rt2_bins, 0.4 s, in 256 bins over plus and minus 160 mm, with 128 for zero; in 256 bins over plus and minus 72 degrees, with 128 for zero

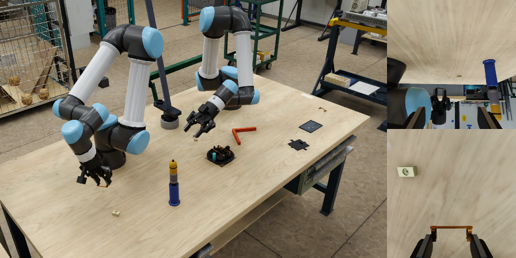R 274 -582 104, 0 30 -95, -90 -42 -14, 46. L 337 -145 176, 0 -87 -50, 100 1 -1, 62. Camera 1393 -1134 1067, -62 59 -52, 69 73 0

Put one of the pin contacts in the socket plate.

0 139 189 132 137 104 177 128 128 124 118 127 128 128 68
